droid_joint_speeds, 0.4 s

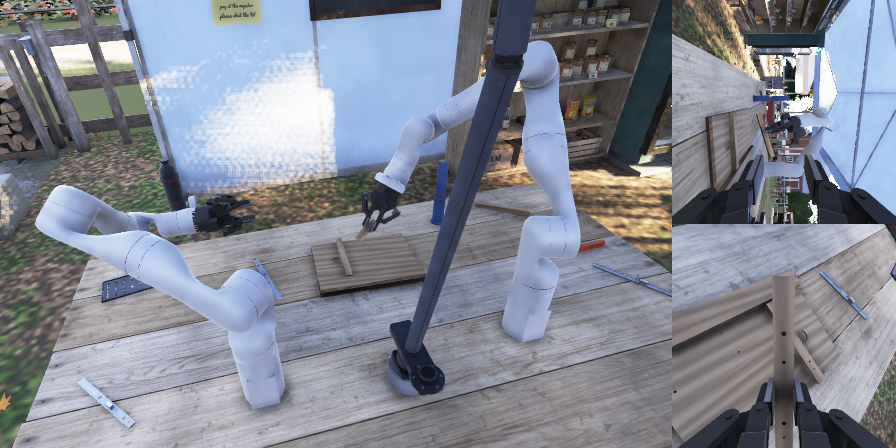R joints -19 49 -58 106 20 35 104, 452 -53 889, -7 50 -87, 60 71 36, 18. L joints -53 75 -42 80 -36 83 43, 533 312 953, 0 -100 1, 0 1 100, 44. Camera -545 268 1596, 81 -17 -56, -24 -97 -5

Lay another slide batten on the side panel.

[0.69, -0.14, 0.31, -0.28, 0.50, 0.59, 0.12, 1.00, 0.00, 0.00, 0.00, 0.00, 0.00, 0.00, 0.00, 0.48]
